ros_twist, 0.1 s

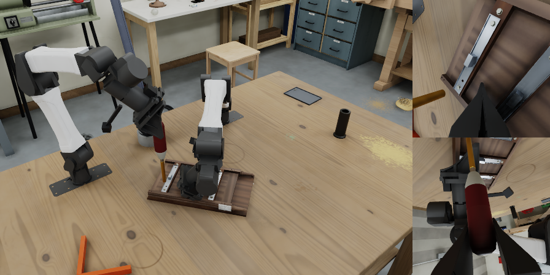R 300 -109 243, 33 63 -71, -89 46 0, 35. L 308 -65 32, -44 -40 -80, 40 71 -58, 0. Camera 1027 -464 782, -67 47 -58, 59 81 -2

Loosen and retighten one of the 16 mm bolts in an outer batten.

right_twist: {linear: {x: 0.000, y: 0.000, z: 0.000}, angular: {x: 0.00, y: 0.00, z: 0.00}}
right_gripper: {position: 0.030}
left_twist: {linear: {x: 0.000, y: 0.000, z: 0.000}, angular: {x: 0.00, y: 0.00, z: 0.00}}
left_gripper: {position: 0.000}
